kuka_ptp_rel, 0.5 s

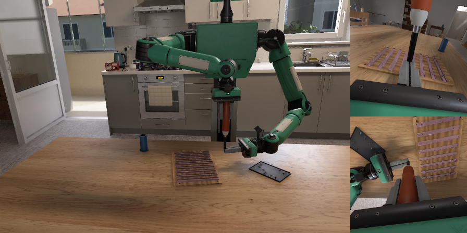R joints 90 18 -102 99 -91 79 68, 536 -4 243, -1 -1 -100, 21 -98 0, 29. L joints 13 24 -41 85 -56 39 -102, 534 5 77, 29 -96 -6, -96 -29 0, 2. Torso joints 732. Base. Camera 1617 -32 606, -93 -17 -32, -17 99 -4

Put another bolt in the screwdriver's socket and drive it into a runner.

R: PTP_REL {A1 0.35, A2 0.21, A3 0.29, A4 0.15, A5 0.37, A6 0.34, A7 -0.13}
R: GRIP(0.0)
L: PTP_REL {A1 2.52, A2 3.25, A3 -4.44, A4 2.99, A5 -4.16, A6 -4.86, A7 7.17}
L: GRIP(0.4)
